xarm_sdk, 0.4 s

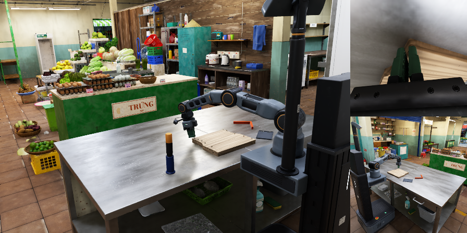R 639 150 810, -15 -12 -98, 57 -82 1, 6. Base. Camera -701 1111 1415, 81 -51 -28, -54 -84 -4
arm.set_servo_cartesian([639.2, 150.1, 809.7, 179.5, 11.1, 34.8])
arm.set_gripper_position(51)
base.move(0.0, 0.0, 0.0)

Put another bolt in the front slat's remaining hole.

arm.set_servo_cartesian([640.2, 150.7, 807.5, 179.6, 10.8, 34.9])
arm.set_gripper_position(0)
base.move(0.1, 0.0, 0.0)
